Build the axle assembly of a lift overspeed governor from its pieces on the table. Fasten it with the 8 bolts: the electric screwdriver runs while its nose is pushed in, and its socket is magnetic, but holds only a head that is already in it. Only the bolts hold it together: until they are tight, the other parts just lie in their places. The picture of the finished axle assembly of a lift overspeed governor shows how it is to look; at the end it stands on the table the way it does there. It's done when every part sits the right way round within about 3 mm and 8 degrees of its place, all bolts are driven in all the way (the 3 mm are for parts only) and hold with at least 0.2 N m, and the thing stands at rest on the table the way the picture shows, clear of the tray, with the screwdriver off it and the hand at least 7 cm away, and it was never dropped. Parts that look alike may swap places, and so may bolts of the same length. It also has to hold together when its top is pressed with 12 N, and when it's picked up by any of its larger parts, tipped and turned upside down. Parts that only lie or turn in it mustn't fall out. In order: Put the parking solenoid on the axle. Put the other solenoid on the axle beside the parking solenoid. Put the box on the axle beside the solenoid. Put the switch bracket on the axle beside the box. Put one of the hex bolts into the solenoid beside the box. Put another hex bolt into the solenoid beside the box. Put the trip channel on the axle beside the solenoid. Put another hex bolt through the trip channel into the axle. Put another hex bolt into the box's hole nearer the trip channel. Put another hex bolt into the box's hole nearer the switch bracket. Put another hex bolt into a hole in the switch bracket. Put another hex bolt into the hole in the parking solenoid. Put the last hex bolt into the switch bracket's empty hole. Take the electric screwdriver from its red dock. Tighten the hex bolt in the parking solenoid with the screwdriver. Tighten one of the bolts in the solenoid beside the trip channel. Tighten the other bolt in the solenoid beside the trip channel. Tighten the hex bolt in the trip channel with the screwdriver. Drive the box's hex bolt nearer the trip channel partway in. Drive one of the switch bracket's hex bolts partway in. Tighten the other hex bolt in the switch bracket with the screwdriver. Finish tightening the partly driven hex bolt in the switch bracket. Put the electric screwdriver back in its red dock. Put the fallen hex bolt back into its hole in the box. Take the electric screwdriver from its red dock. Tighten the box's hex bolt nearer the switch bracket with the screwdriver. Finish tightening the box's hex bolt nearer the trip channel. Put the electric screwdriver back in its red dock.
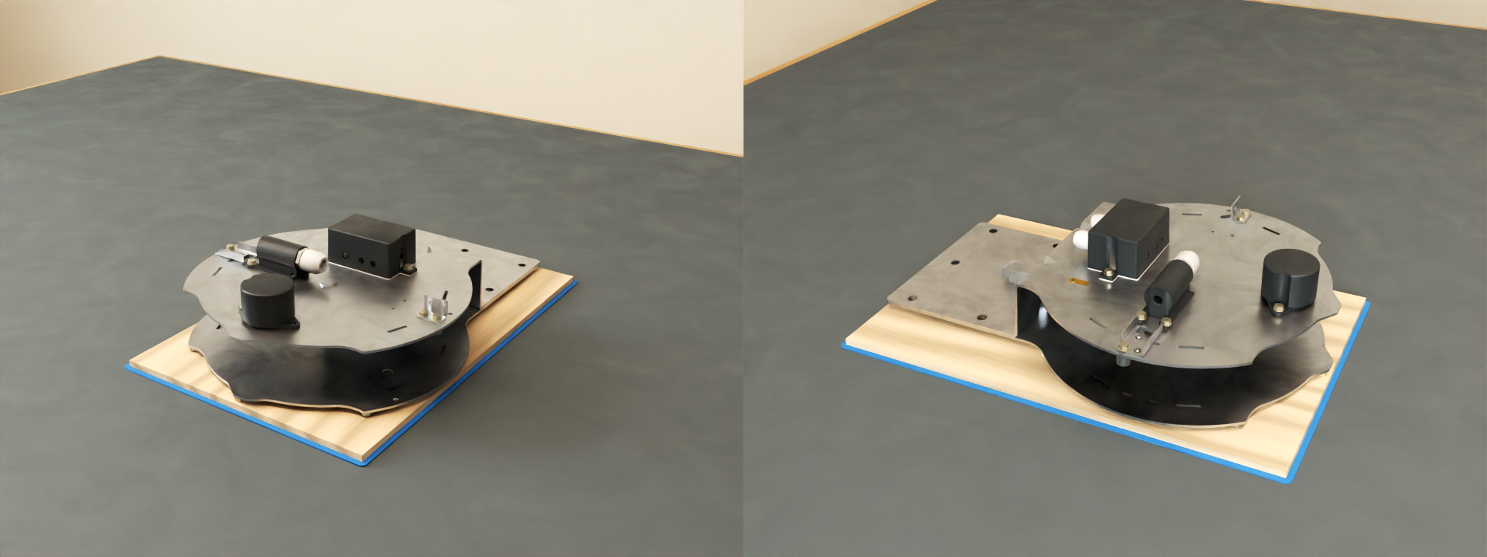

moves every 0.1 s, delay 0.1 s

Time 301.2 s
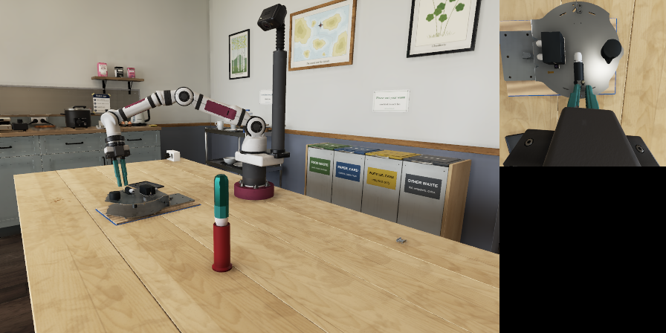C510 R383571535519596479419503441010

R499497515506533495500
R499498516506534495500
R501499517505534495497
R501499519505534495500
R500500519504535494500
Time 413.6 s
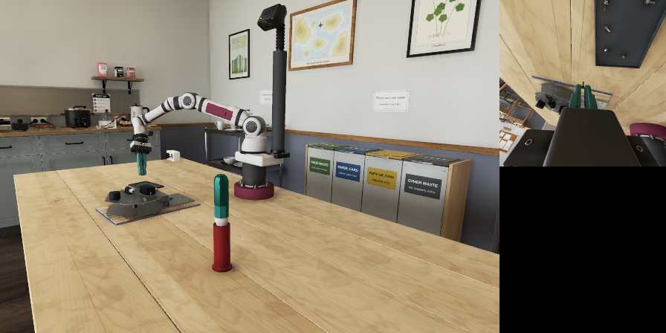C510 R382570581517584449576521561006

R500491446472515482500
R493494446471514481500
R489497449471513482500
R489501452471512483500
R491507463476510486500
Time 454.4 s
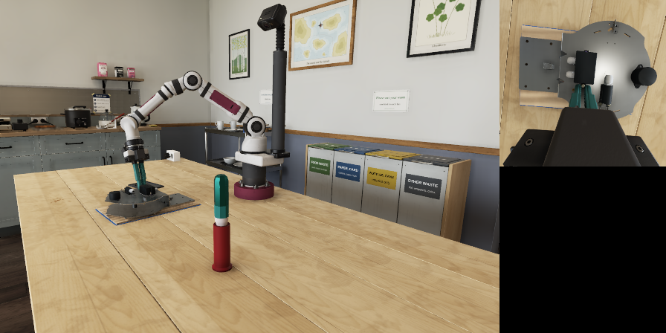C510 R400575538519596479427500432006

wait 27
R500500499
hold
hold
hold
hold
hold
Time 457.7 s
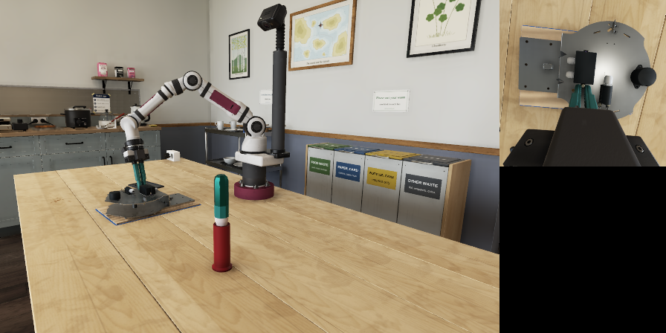C510 R400575537519596479427500432006

hold
hold
hold
hold
hold
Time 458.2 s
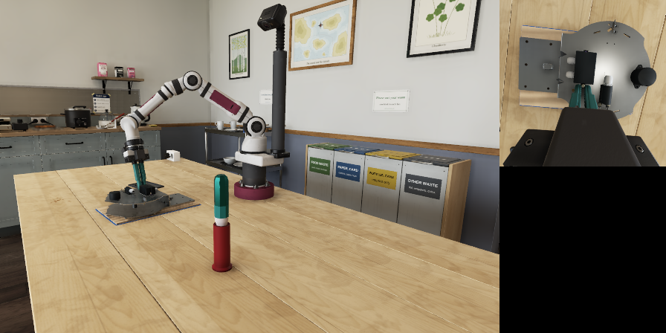C510 R400575537519596479427500432006

hold
R500501500
hold
R500502500
hold
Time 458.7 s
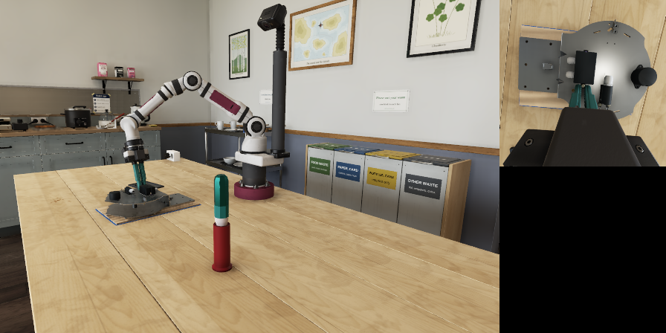C510 R400575537519596479427500432006

hold
R500500500500500500514
R500500500500500500504
hold
hold
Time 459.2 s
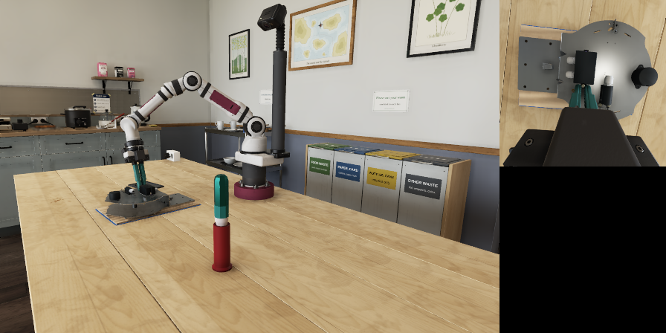C510 R400576537519596479427500432006

hold
hold
hold
hold
hold
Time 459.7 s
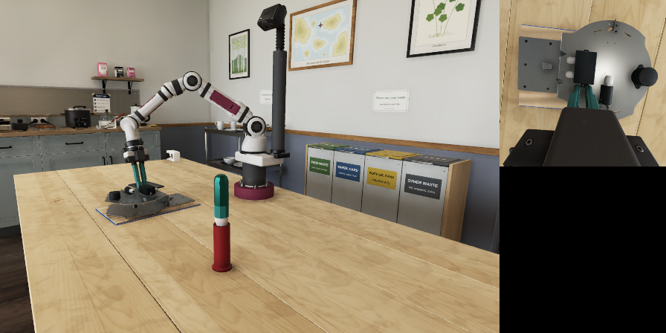C510 R400576537519596479427500432010

hold
hold
hold
hold
hold
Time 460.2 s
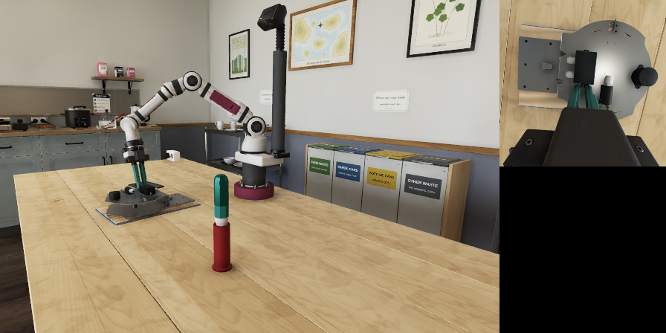C510 R400576537519596479427500432010

hold
hold
hold
hold
hold
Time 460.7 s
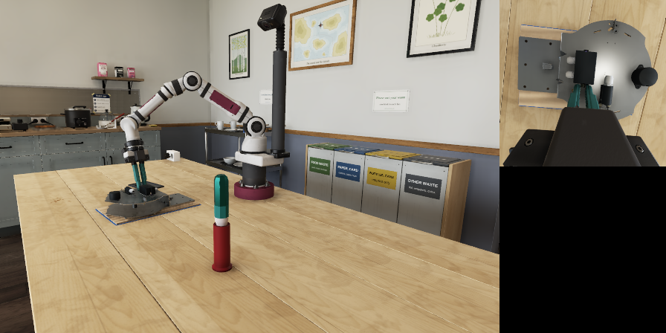C510 R400576537519596479427500432010

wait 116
R500497500
R499492501
R497487505501501501500
R495483509502501502500
R491486519504501503500
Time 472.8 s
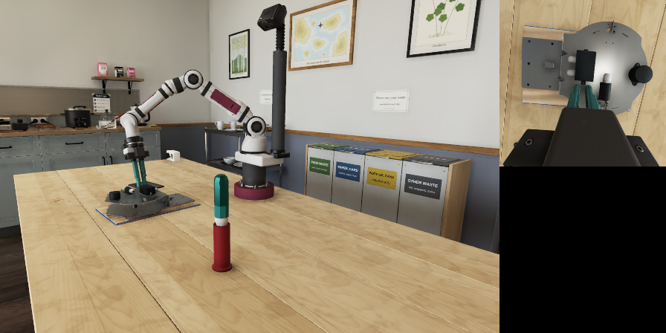C510 R399572539518596479426500433010

R486492532507501505500
R481497541508501506500
R479501544507501506500
R477503546507501506500
R477504548507502506500
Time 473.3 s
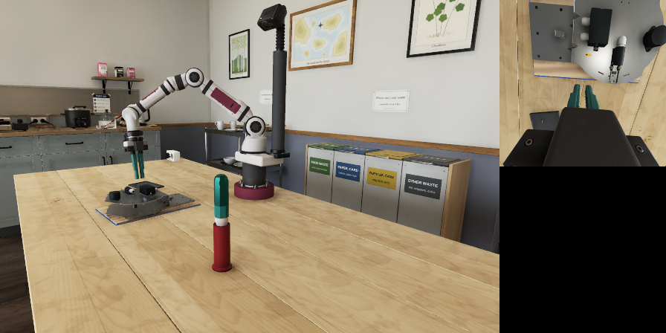C510 R390569557509599490425500434010

R477506549508502506500
R477507549510501508500
R477507548509501508500
R478508548507501506500
R478510548506501505500
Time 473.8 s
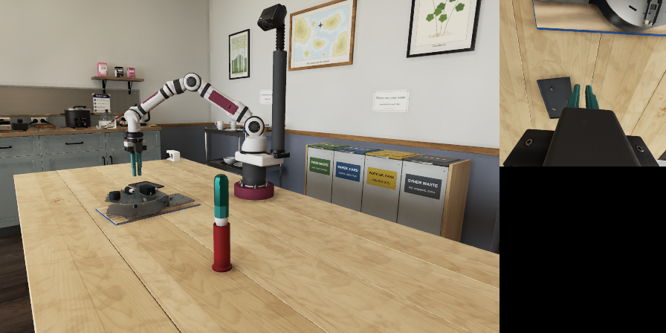C510 R378572583498600503423500436010

R478513548506502505500
R479516545506502505500
R480520541506501505500
R484523532505501504500
R490524519504501503500
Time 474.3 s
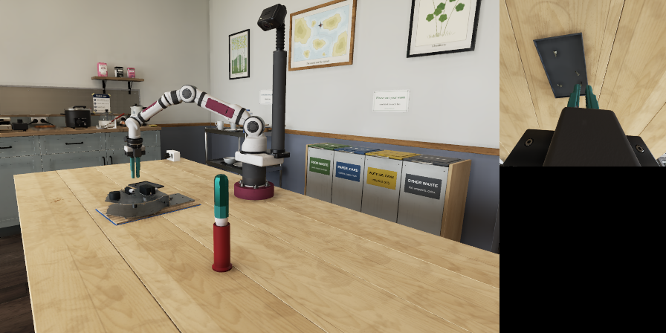C510 R368580606491599512422500438010

R495519509
R498512503501500502500
R499506501
hold
hold
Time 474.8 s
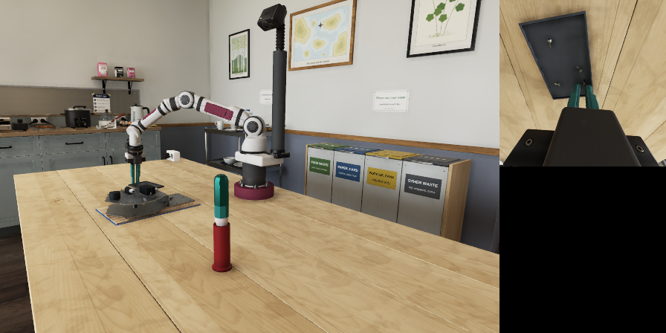C510 R366587610488598515421500439010

hold
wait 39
R500502500500502500500
R500504499500503500500
R500504499
R500503500500501500500
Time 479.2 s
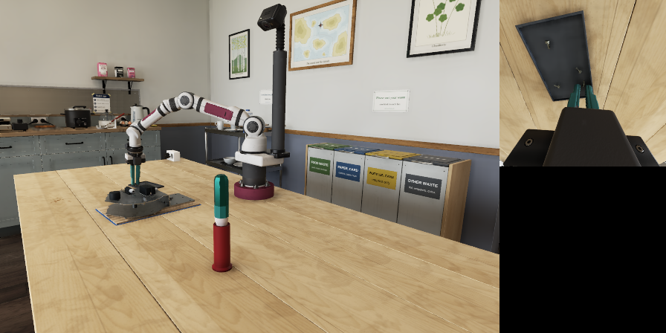C510 R366588609489598515420500441010

hold
R500502500
R500502500500500500497
hold
R500502500500500500497
hold
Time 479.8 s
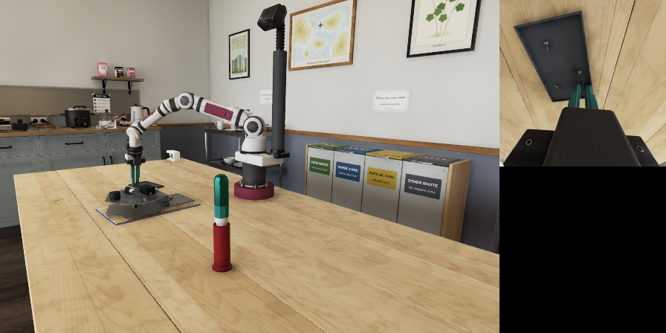C510 R366588609488598515419499441009

R500502501501500500497
hold
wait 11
R500501500500500500503
hold
hold
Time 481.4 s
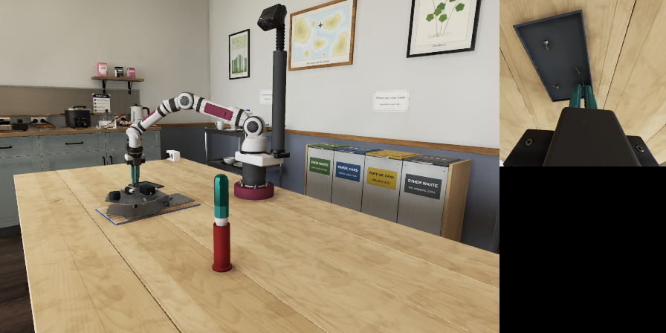C510 R366589609488598516419500441006

R500501500
hold
hold
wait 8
R500499500
R500496500
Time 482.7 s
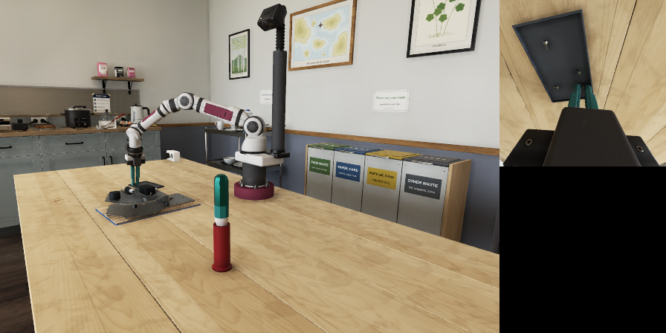C510 R366589609488598516419500441008

R501494499
R500494499
R500496500
R500498500
R500499500
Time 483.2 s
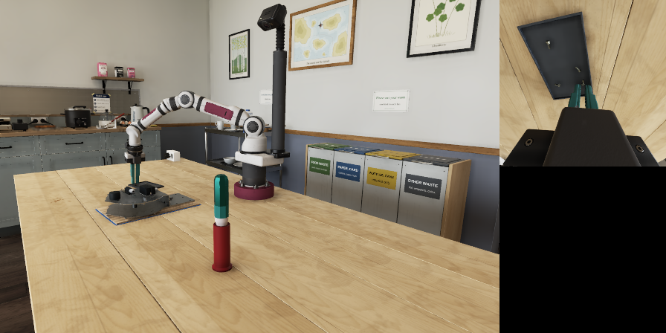C510 R366587609488598516419500441008

hold
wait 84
R500500500499500499500
R500498501498500498500
R500496501496499497500
R500497501494498496500
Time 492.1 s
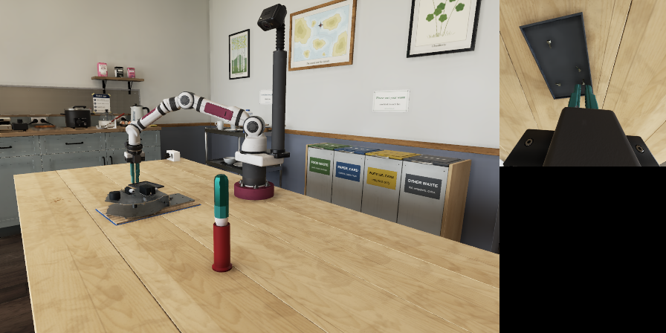C510 R366586609490599514419500441008

R500500500494498496500
R500505500
R500506500499500499500
R501504500
hold
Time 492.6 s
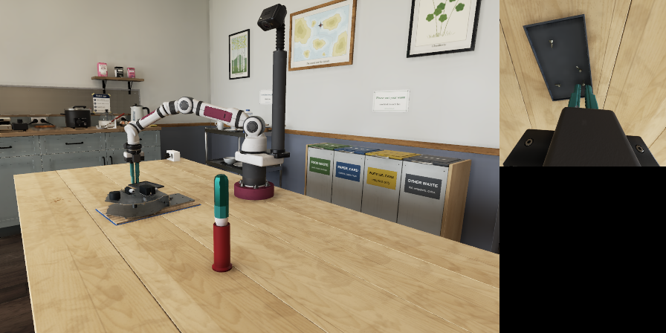C510 R366587610495600507421500439008

R500500500
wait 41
R500502500500501500500
R499505500500502500500
R499505500
R500504500
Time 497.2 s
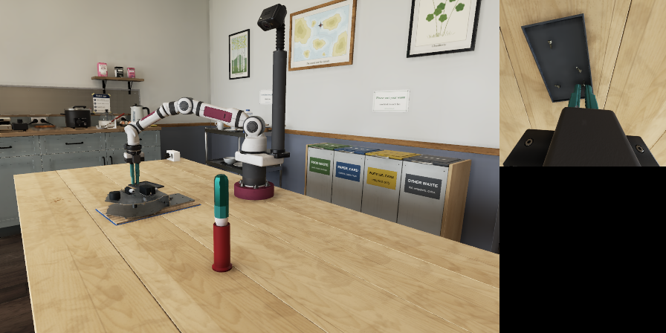C510 R366588610495600507420500441008

hold
R500501500
R500500500500500500497
hold
R500500500
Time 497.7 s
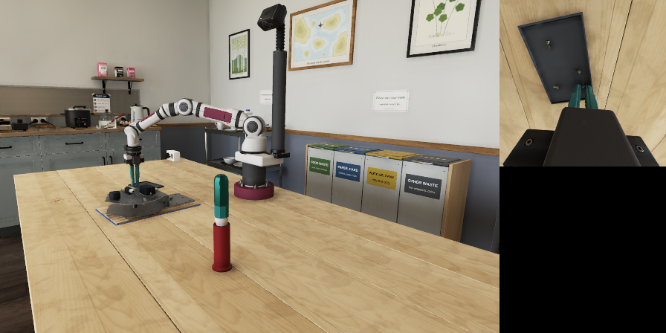C510 R366589610495600507419500441008

hold
hold
hold
R500500500500500500497
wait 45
R500499500
R500495500
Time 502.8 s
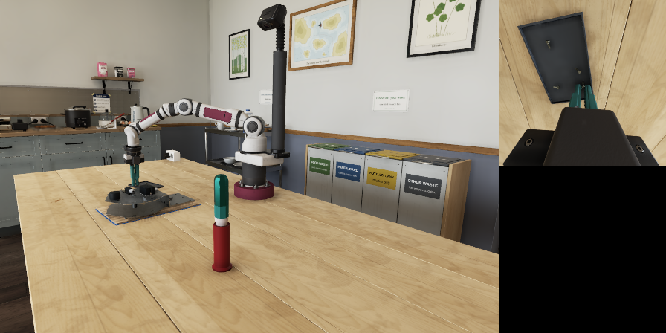C510 R366589610495600507419500441006

R501489498501500501500
R502480494504499503500
R502473488508499506500
R506471477511499508500
R510471467513499510500
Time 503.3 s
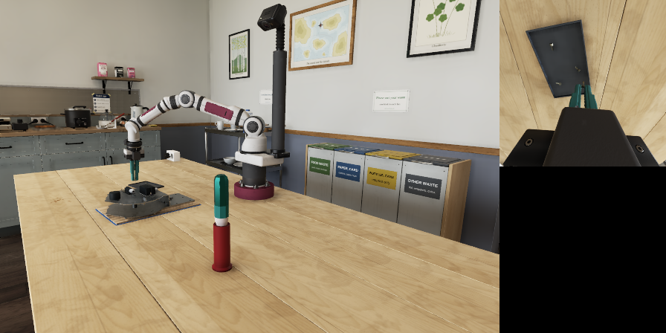C510 R367581607490599513420500440006

R513475462513499510500
R515480460513499509500
R515485459513499509500
R516487458512499509500
R518488457512499509500
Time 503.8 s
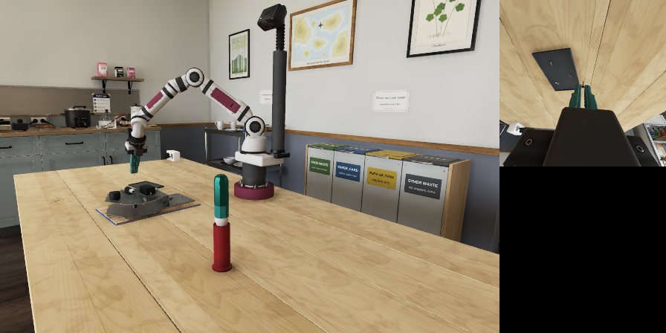C510 R373569588472589536421500438006

R519489456512499509500
R521491455512499509500
R523492455512500509500
R524493457512500510500
R524494458512499510500
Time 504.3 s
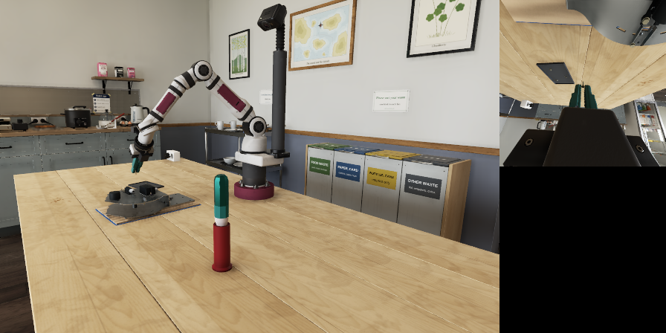C510 R384563564456572553423500436006

R524495459512499510500
R525497460513499510500
R527499460514499511500
R529501461514499512500
R530503461515499513500
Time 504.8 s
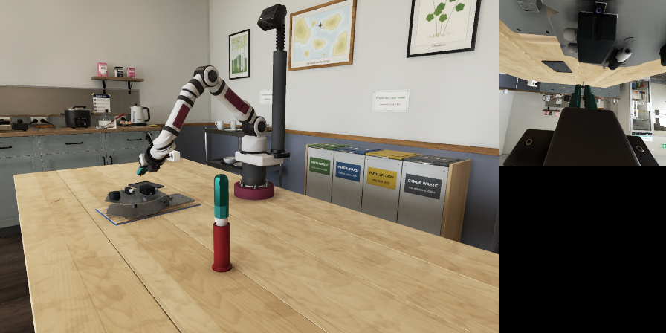C510 R398560542443548566425500434006

R530506463516499514500
R526511469516499514500
R521516477514499514500
R511519488510500510500
R503520497505500505500
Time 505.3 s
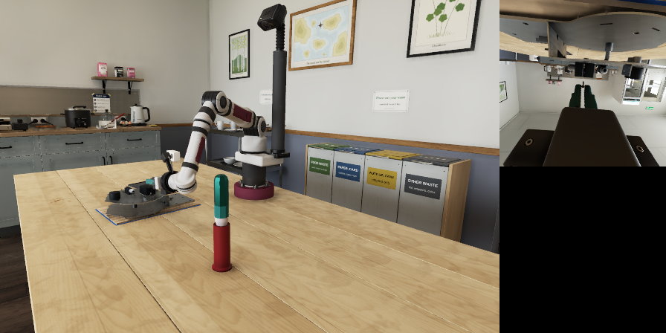C510 R411563525433517573426500433006

R499515501502500501500
R499509501
hold
R499501500
hold
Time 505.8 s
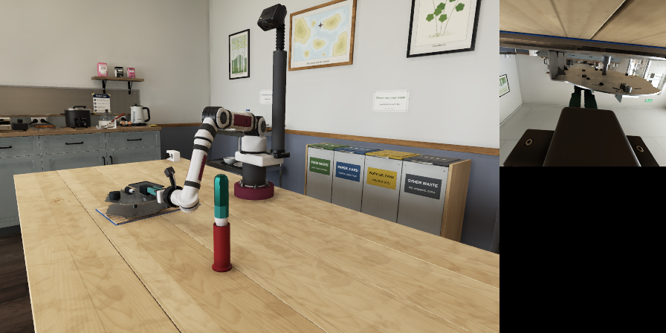C510 R412571524433507574426500432006

hold
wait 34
R500501500
R500502500
R500503500
hold
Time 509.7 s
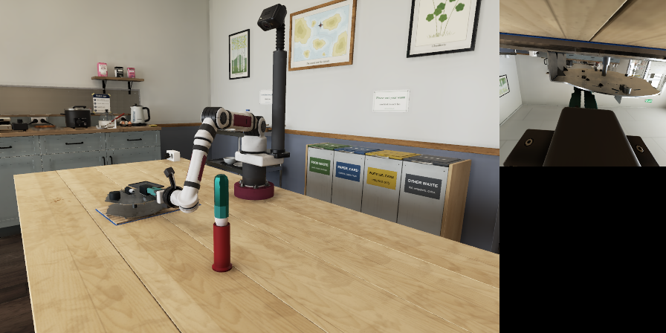C510 R412571524433507574426500432006

R500502500
R500502500
hold
R500501500
hold
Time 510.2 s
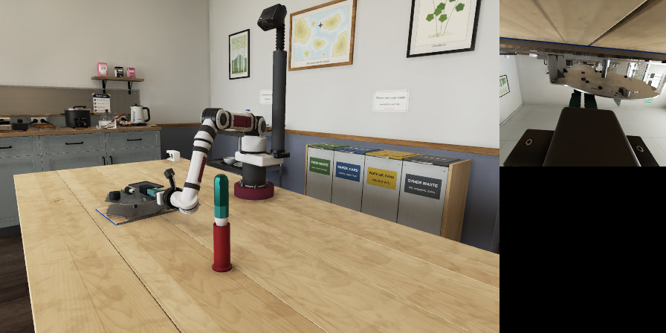C510 R412572524433507574426500432006

hold
hold
hold
hold
hold
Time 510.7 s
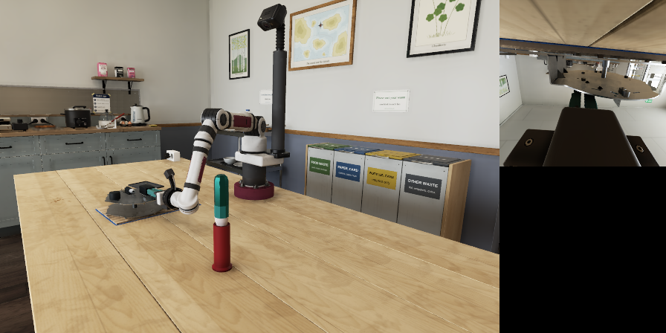C510 R412572524433507574426500432006

hold
hold
hold
hold
hold
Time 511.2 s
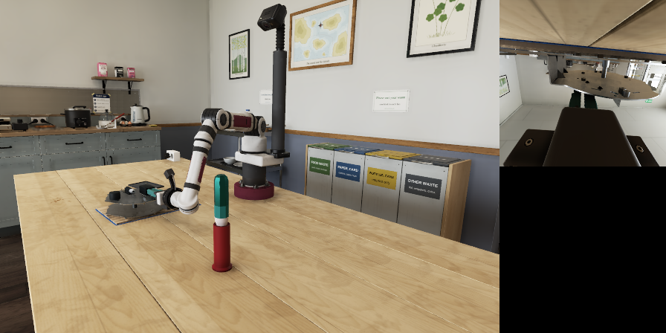C510 R412572524433507574426500432006

hold
hold
hold
hold
hold
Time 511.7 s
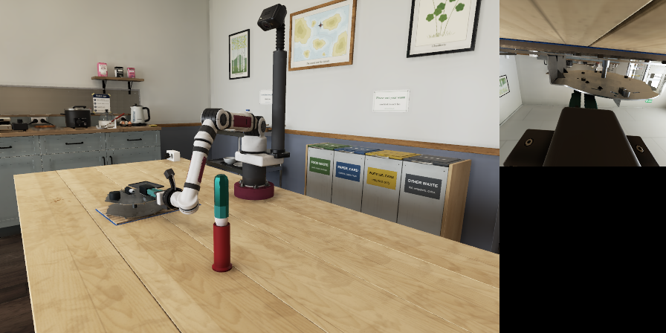C510 R412572524433507574426500432006

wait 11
R499501500
R499502499
hold
hold
R500501500500500500504
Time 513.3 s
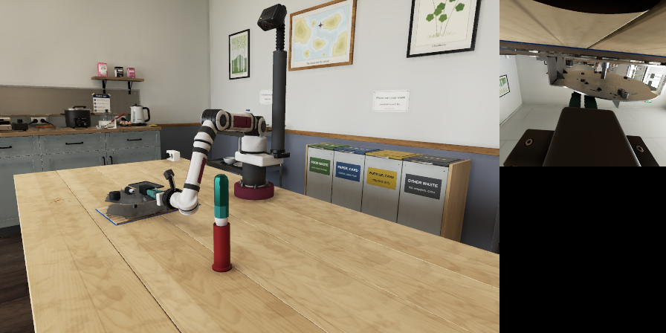C510 R412573523433507574426500433006

hold
hold
hold
hold
hold
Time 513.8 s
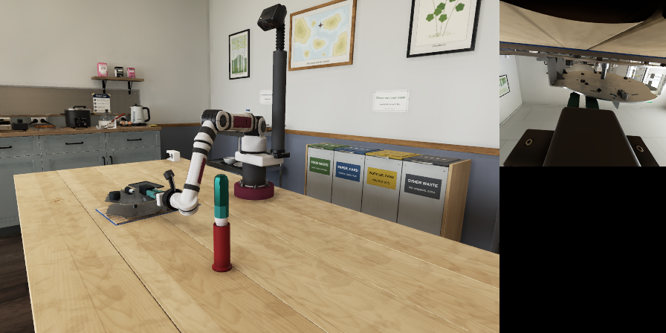C510 R412573523433507574426500433010

hold
hold
hold
hold
hold
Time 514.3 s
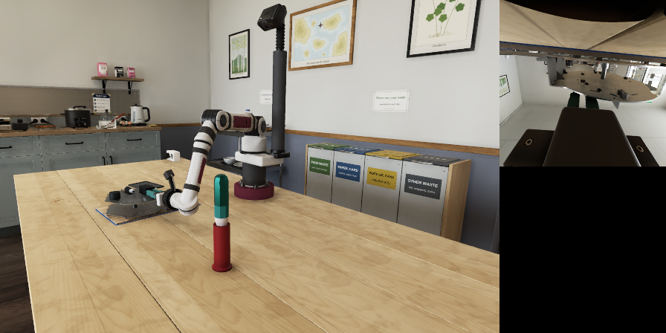C510 R412573523433507574426500433010

hold
hold
hold
hold
hold
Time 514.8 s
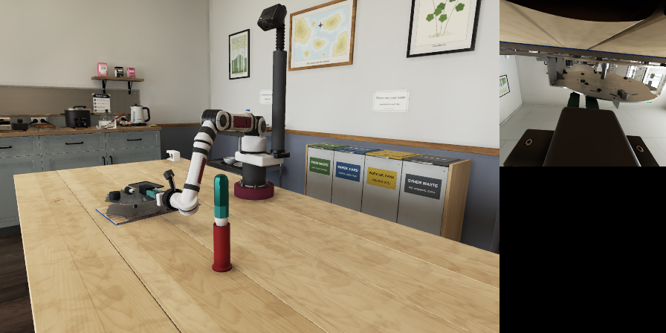C510 R412573523433507574426500433010

hold
hold
hold
hold
hold
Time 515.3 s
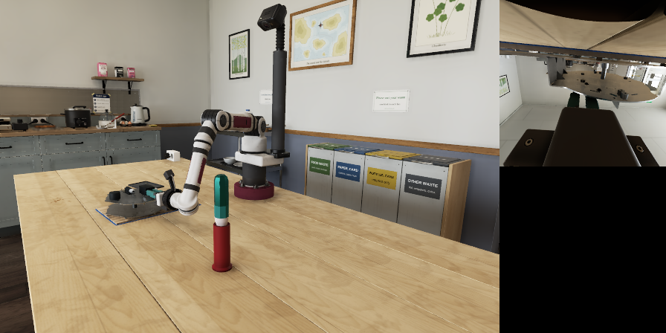C510 R412573523433507574426500433010

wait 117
R501497499
R502492498
R502485500500499500500
R500479504500499501504
R496477516500499501500
R491479531500499500500
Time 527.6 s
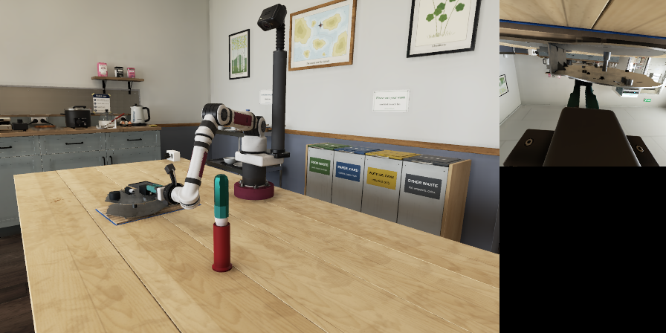C510 R412567524432507573427500432010

R488484542499498499500
R487489547499499499500
R487495550498500498500
R486499551498500497500
R486503551498500497500
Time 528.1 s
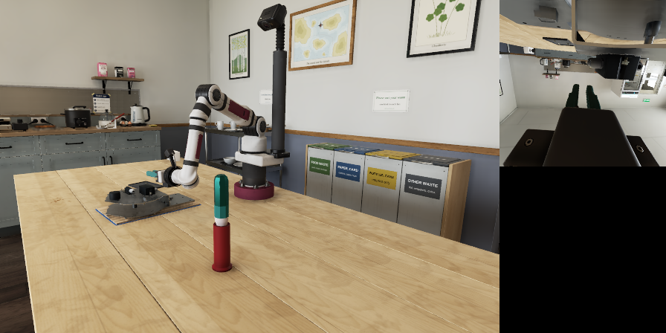C510 R406560545430510570429499429014

R487505551497500496500
R487506550496500496500
R486508549496501495500
R486511549496501495500
R486514548495501494500
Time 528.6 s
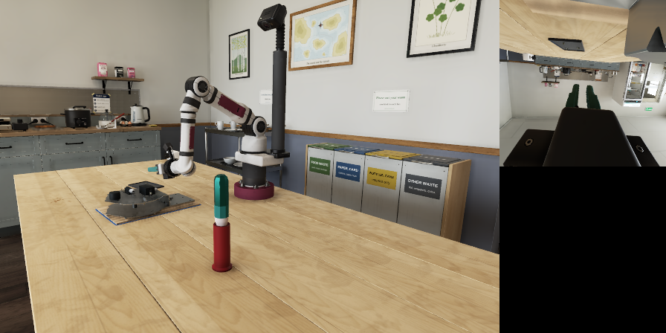C510 R399562572431519569429500429014

R487517547494502494500
R488520545493503493500
R489526540492503493500
R490532533492503493500
R493533523493502494500
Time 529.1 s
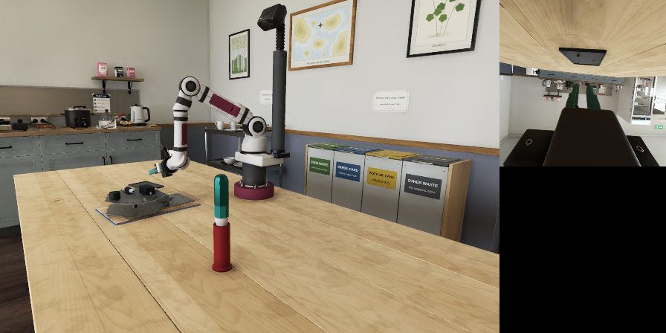C510 R392572596436535569427500432014

R496529513495501496500
R498521505
R500513502
R500506500
R500502500
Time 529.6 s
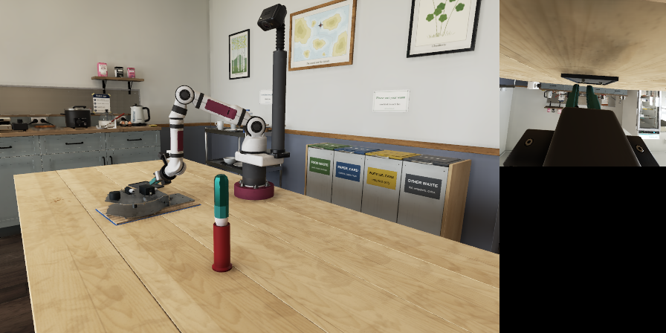C510 R390585603440543568425500434014

hold
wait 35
R500501500
R499503501
R499505501
R499505500
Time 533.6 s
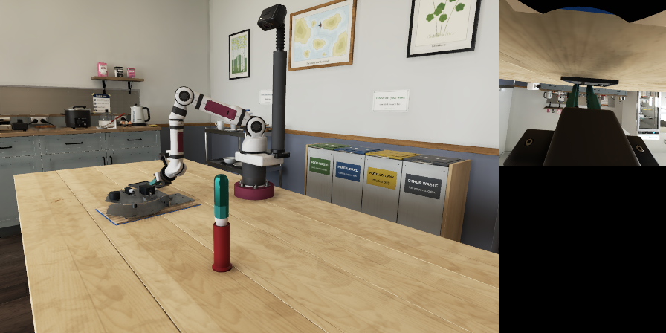C510 R390586603440543567425500433014

R499503500
hold
hold
R500500500500500500495
hold
